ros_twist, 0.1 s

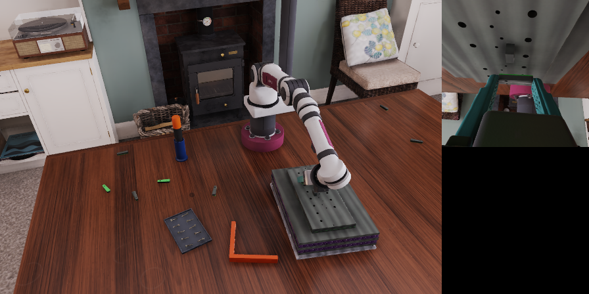R 390 8 873, -71 13 -69, -18 -98 0, 43. Camera 1127 -416 1604, -79 17 -59, 25 97 -5

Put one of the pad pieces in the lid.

twist: {linear: {x: -0.009, y: 0.004, z: -0.020}, angular: {x: 0.00, y: 0.00, z: 0.00}}
gripper: {position: 0.039}
